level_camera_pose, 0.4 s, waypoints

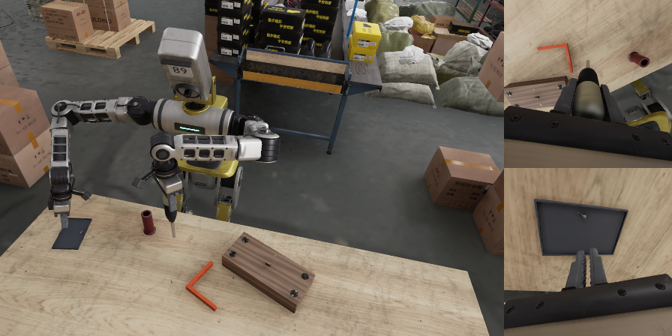R -642 1017 812, -11 97 -22, 37 -16 -91, 8. L -197 733 682, 0 100 0, -57 0 82, 36. Base. Camera 1077, 5 65 76, 100 -7 0
R340754453489597478537484409008 L451683421500600500443500582036 B500500500

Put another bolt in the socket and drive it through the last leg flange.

R343754454493598484483483403009 L451683421500600500443500582026
